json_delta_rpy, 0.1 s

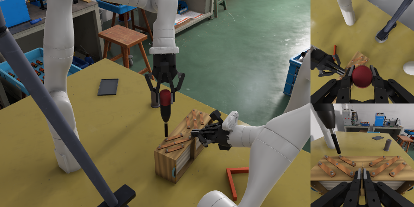R 389 -31 144, -13 92 -36, 99 14 0, 4. L 302 46 319, -37 -33 -87, -67 74 0, 35. Camera -348 -544 945, 57 56 -60, 68 -73 -4

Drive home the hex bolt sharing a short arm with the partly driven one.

{"right": {"position": {"x": -0.1, "y": 0.0, "z": -0.5}, "grip": 0.07}, "left": {"position": {"x": 4.5, "y": -2.4, "z": 5.6}, "grip": 0.24}}
